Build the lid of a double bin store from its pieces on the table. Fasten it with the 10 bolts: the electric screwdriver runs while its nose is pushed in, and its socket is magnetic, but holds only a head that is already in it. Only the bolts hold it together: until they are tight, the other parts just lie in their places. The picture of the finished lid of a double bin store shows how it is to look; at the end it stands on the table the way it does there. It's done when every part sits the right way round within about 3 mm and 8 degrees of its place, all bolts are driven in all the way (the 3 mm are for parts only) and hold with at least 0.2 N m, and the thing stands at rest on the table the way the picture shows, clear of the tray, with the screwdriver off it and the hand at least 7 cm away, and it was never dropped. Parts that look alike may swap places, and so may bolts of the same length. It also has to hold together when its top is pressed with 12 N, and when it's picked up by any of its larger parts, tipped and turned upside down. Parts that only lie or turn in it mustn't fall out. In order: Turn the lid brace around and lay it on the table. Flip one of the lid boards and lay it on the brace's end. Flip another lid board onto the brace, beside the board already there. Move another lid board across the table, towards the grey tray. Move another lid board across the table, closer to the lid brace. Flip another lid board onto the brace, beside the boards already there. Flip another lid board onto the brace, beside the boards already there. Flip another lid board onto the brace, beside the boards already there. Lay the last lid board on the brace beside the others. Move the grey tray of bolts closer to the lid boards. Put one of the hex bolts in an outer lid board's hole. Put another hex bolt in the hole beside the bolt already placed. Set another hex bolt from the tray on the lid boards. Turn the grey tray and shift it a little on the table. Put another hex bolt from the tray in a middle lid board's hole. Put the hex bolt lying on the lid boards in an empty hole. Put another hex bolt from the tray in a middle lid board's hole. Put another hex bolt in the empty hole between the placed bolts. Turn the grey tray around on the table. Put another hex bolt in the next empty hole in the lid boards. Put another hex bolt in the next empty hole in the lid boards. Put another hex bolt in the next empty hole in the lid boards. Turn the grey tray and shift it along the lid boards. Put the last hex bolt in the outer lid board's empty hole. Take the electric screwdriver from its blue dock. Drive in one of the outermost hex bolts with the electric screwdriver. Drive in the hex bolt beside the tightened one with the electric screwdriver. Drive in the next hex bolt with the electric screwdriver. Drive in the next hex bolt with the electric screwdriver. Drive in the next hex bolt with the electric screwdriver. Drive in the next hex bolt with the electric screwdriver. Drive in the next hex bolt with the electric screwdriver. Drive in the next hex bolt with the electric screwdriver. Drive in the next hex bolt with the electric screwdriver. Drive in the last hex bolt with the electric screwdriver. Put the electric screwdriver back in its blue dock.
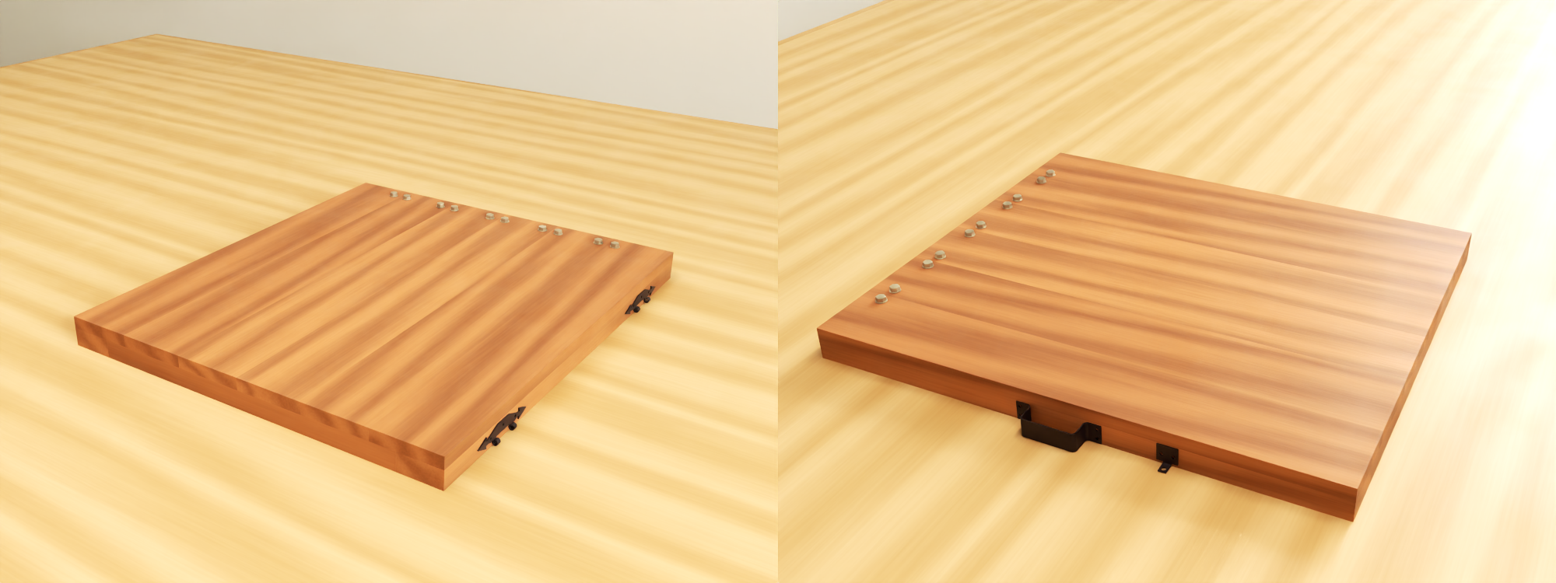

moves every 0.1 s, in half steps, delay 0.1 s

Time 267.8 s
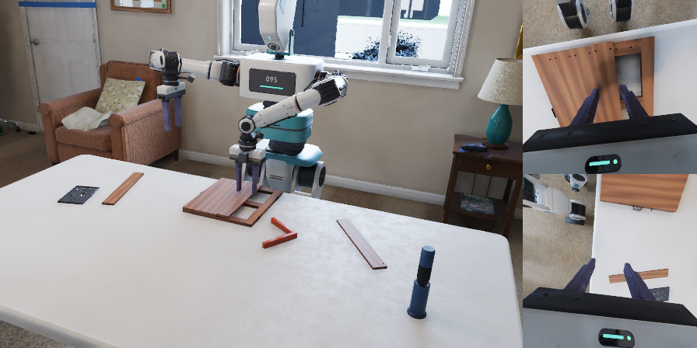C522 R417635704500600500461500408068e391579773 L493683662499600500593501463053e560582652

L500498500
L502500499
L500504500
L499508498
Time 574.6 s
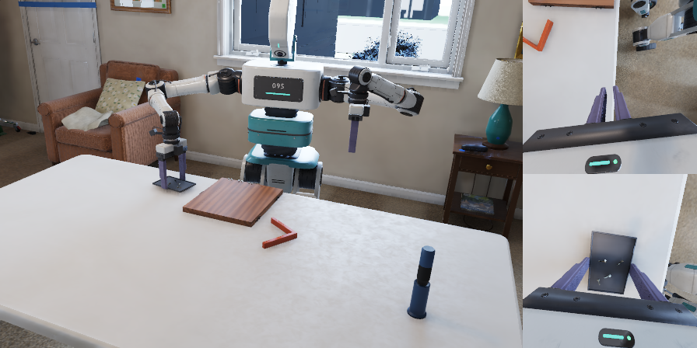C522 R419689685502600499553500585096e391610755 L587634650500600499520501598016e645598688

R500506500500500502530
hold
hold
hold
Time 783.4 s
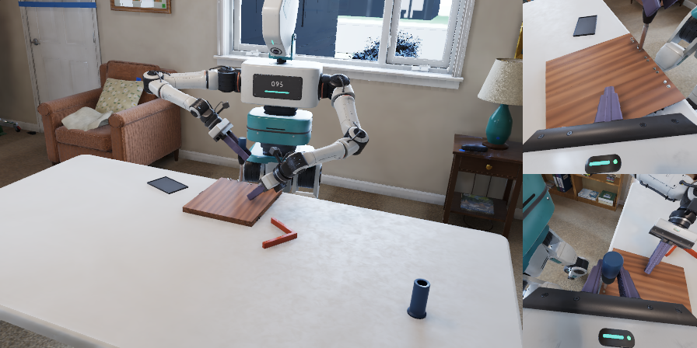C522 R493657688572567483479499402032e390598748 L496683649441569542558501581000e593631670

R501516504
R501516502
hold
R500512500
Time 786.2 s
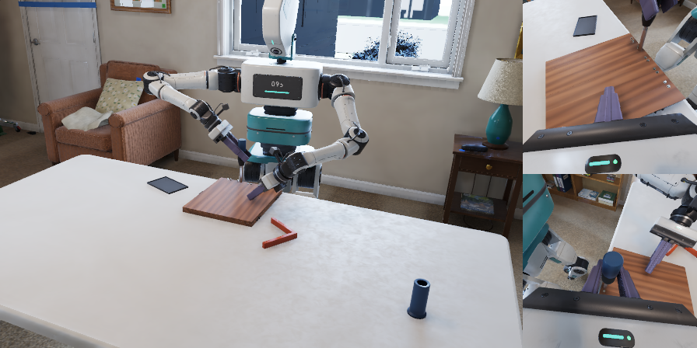C522 R493659688573567483479499402032e390598748 L496683650441569542558501581000e592631670

R498514501
hold
R498514501
hold
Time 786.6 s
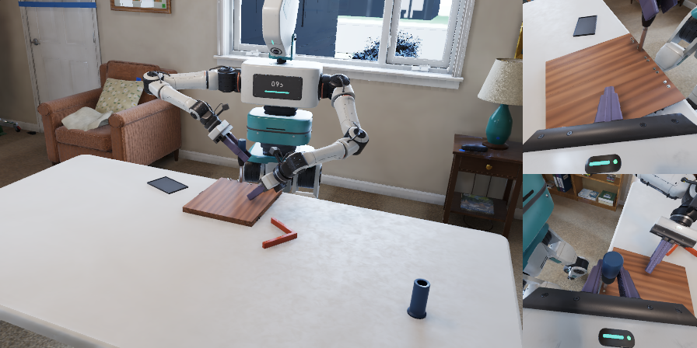C522 R493659688573567483479499402032e390599748 L496683650441569542558501581000e592631670

R498514501
hold
hold
hold
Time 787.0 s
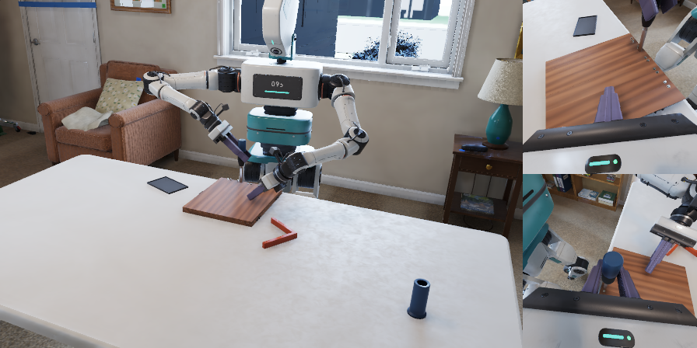C522 R493659688573567483479499402032e390599748 L496683650441569542558501581000e592631670

hold
hold
hold
hold
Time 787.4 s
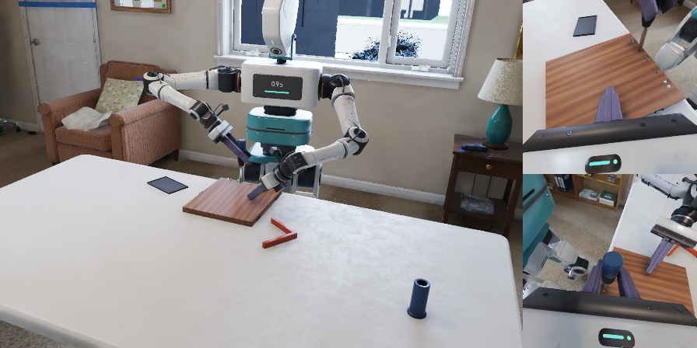C522 R493659688573567484480499402032e390599748 L496683650441569542558501581000e592631670

hold
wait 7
R498504501
R498492501
R498480501
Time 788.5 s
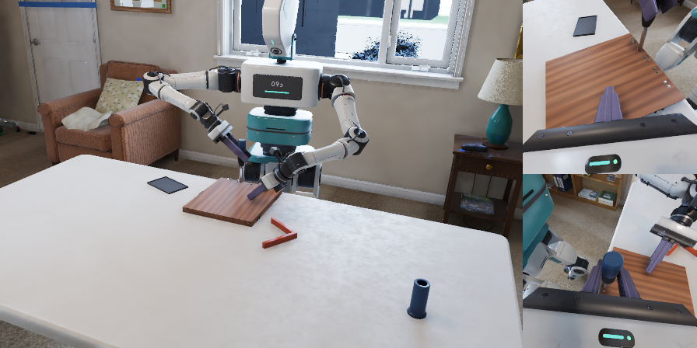C522 R493658688573567484479499402032e390598748 L496683649441569542558500581000e593631670

R498472501
R496474500
R494488500
R489500504
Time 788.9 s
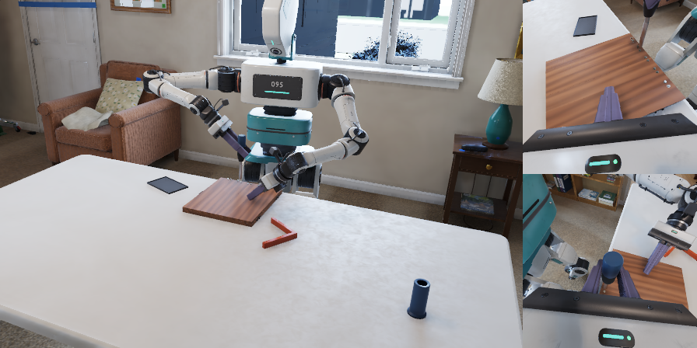C522 R493654688572567484479499402032e389597750 L496683649441569542558500581000e593631670

R488504507
R489504504
R493504503
R498506501
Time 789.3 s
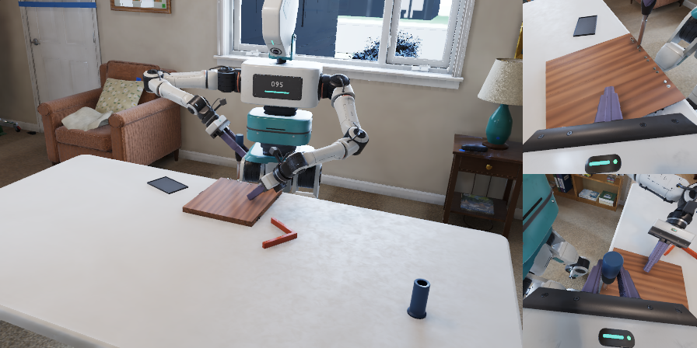C522 R490654689572567484479499402032e389597753 L496683649441569542558500581000e593631670

R500510500
R500514500
R500516500
R501516502
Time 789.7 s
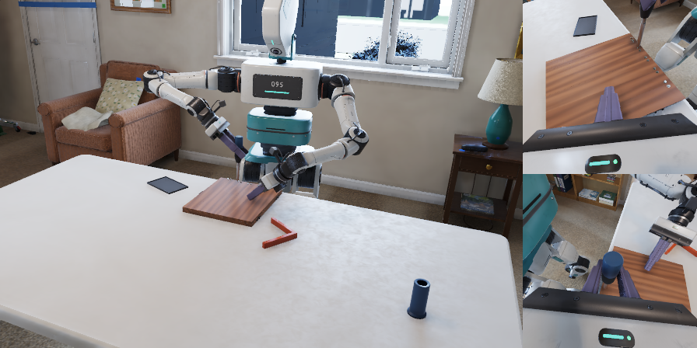C522 R490656689573567483479499402032e389598752 L496683649441569542558500581000e593631670

R500514500
R500514500
R500512500
R499512503
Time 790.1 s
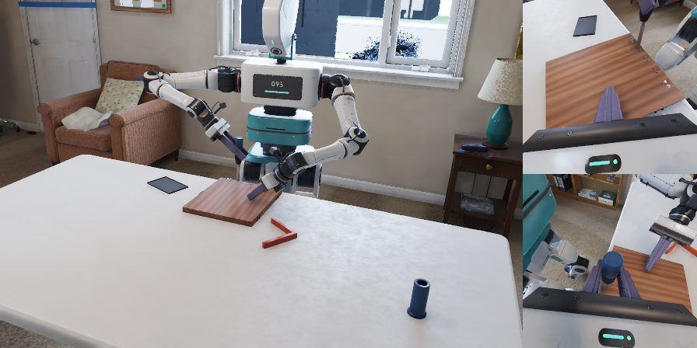C522 R490658689572567483479499402031e389598752 L496683649441569542558501581000e592631670

R499512503
hold
R501512502
hold
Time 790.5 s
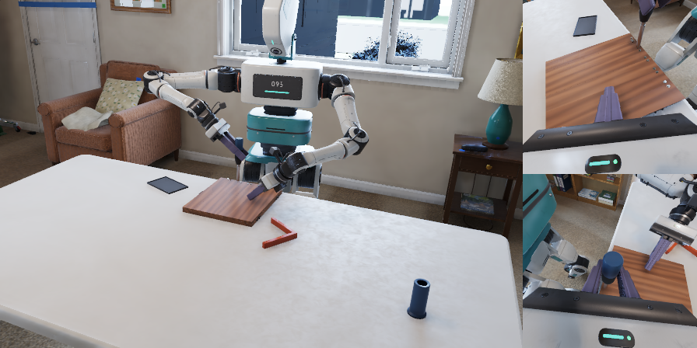C522 R490658689573567483479499402031e389598752 L496683650441569542558501581000e592631670

hold
R499512503
hold
R498512501
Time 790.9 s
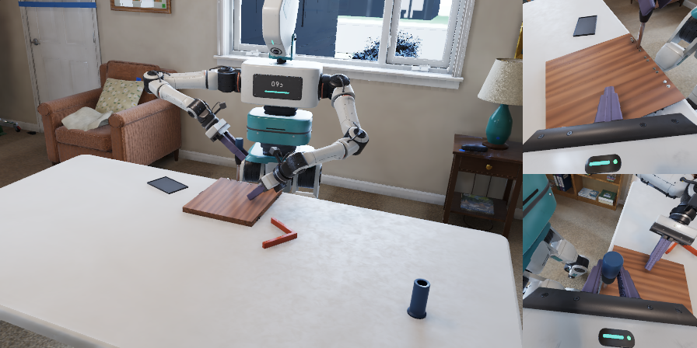C522 R490658689572567483479499402031e389599752 L496683650441569542558501581000e592631670

hold
R498512501
hold
R498514501
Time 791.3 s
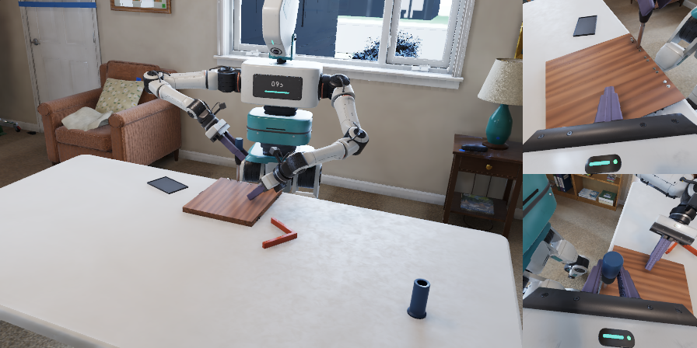C522 R490658689573567483479499402031e389599752 L496683650441569542558501581000e592631670

hold
R501514502
hold
hold
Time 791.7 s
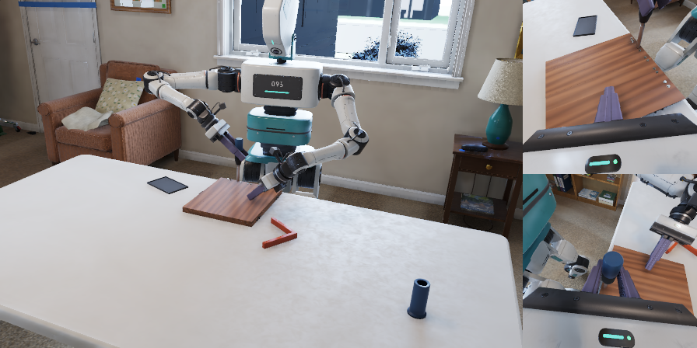C522 R490658689573567483479499402031e389599752 L496683650441569542558501581000e592631670

hold
R498514501
hold
hold
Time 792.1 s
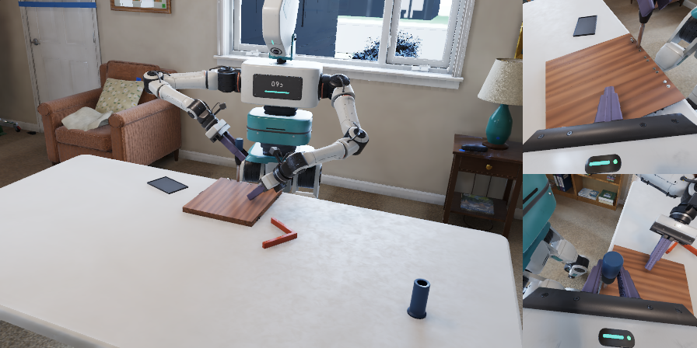C522 R490658689573567483479499402031e389599752 L496683650441569542558501581000e592631670

hold
R498514501
hold
hold
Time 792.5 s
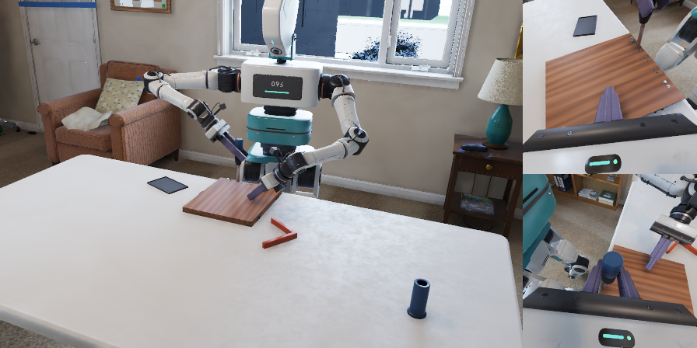C522 R490659689573567483479499402031e389599752 L496683650441569542558501581000e592631670

R498514501
hold
R498516501
Re502496493
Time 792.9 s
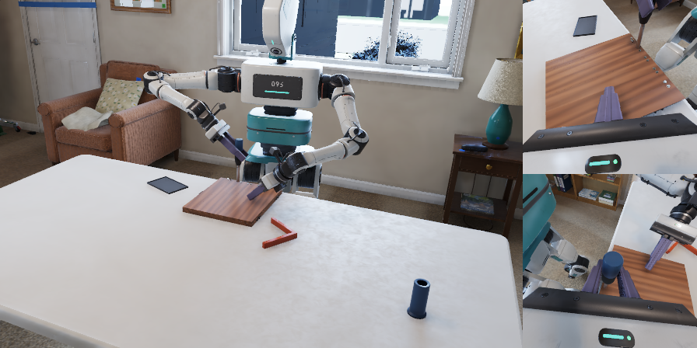C522 R490659689573567483479499402031e389599752 L496683650441569542558501581000e592631670

hold
hold
R500514500
hold
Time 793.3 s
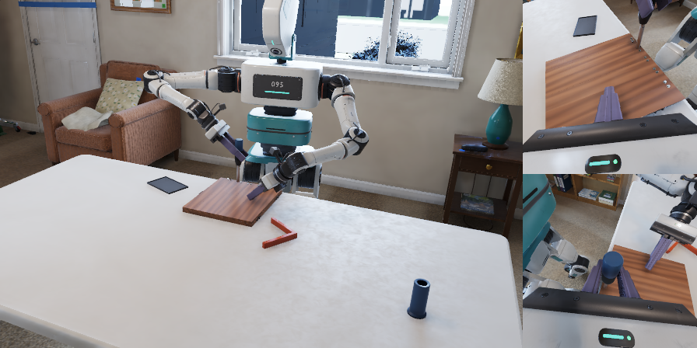C522 R490659689573567483479499402031e389598752 L496683650441569542558501581000e593632670

hold
hold
hold
hold
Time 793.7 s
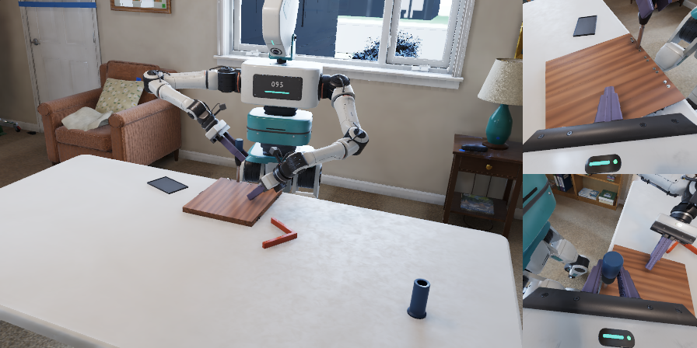C522 R490659689572567484479499402031e389598751 L496683650441569542558501581000e593631670

hold
hold
hold
hold
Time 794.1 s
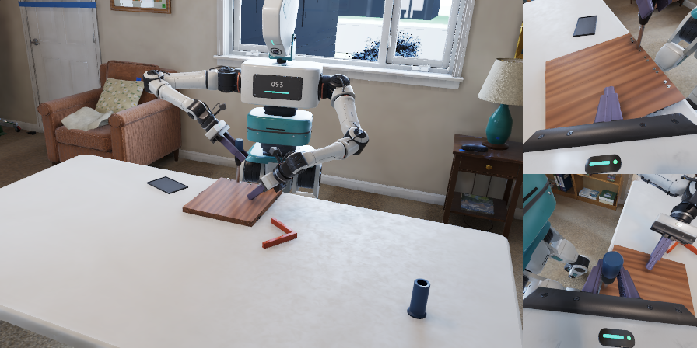C522 R490659689572567484479499402031e389598751 L496683650441569542558501581000e593631670

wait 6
R498504501
R498492501
R498482501
R496474501
R493476503
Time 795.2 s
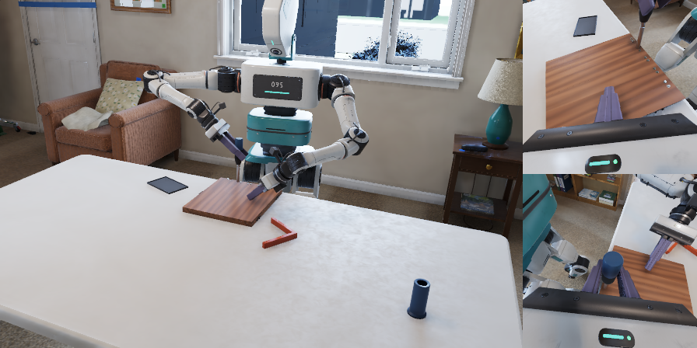C522 R490657689573567484479499402031e389598752 L496683649441569542558500581000e593632670

R489488504
R479496508
R470500511
R472502511
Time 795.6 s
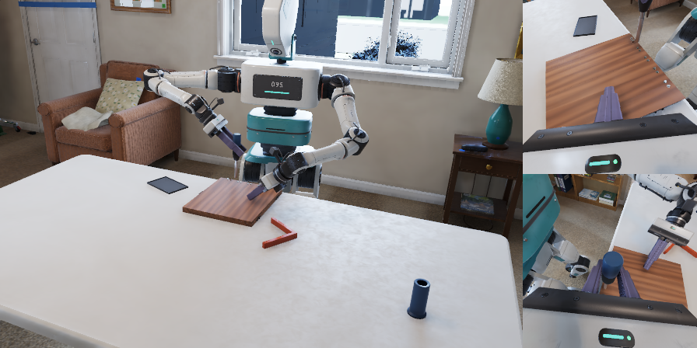C522 R487654690572567484479499402031e388597756 L496683649441569542558500581000e593631670

R481504507
R491508504
R496512500
R499514498
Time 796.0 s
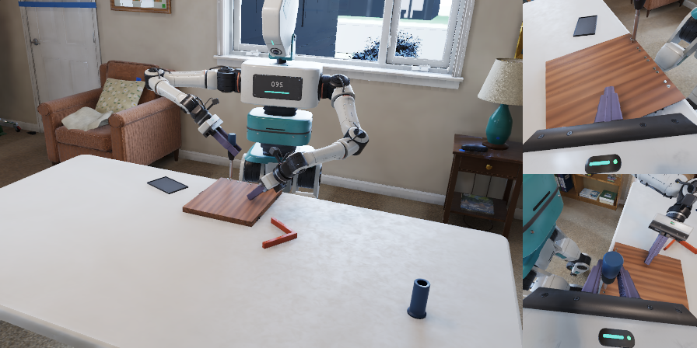C522 R483655692572567484479499402031e388597761 L496683649441569542558500581000e593631670

R500516500
R498514501
R498512501
R501512502
